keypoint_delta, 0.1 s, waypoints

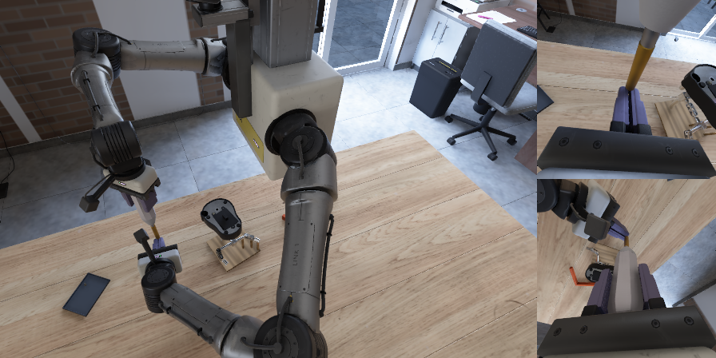R -279 583 467, 0 100 1, -93 -1 37, 34. L -274 759 452, -30 40 87, 94 0 33, 2. Base. Camera 1701, 1 73 68, 100 -2 0

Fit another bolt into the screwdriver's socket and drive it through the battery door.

R499498501469500511532501486 L500502500502501501494501498
